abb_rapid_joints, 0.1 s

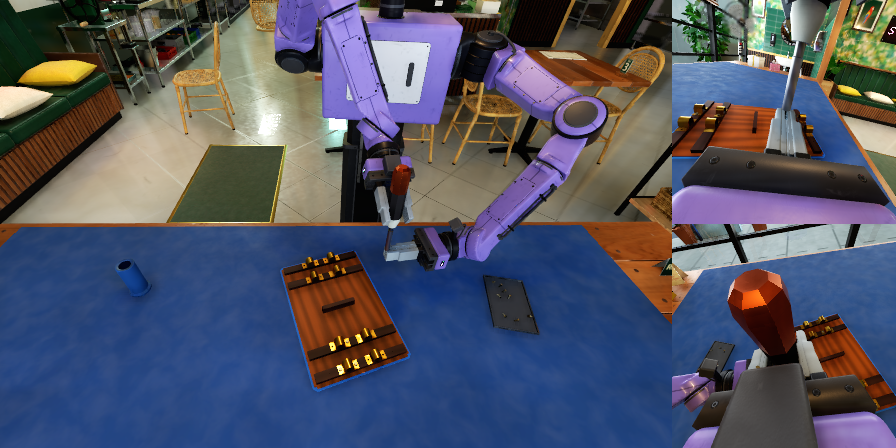R joints 142 -12 38 120 21 56 -44, 515 30 231, 84 23 -49, 26 -97 0, 35. L joints 78 40 50 89 70 -56 31, 497 35 105, 26 -97 0, -97 -26 1, 2. Torso joints 763. Base. Camera 989 -58 634, -74 -5 -68, -9 100 2
T_ROB_R: MoveAbsJ [141.7,-11.8,37.7,120.5,21.2,56.1,-43.8], vmax, fine, tool0;
T_ROB_R: g_MoveTo 35.4;
T_ROB_L: MoveAbsJ [78.4,39.7,50.5,89.4,70.3,-56.4,30.6], vmax, fine, tool0;
T_ROB_L: g_MoveTo 1.8;
Set_torso [762.7];
Set_base [0.0,0.0,0.0];

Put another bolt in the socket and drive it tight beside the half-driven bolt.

T_ROB_R: MoveAbsJ [141.5,-12.1,37.7,120.5,20.9,56.6,-43.7], vmax, fine, tool0;
T_ROB_R: g_MoveTo 26.1;
T_ROB_L: MoveAbsJ [78.5,39.7,50.5,89.5,70.3,-56.4,30.6], vmax, fine, tool0;
T_ROB_L: g_MoveTo 9.8;
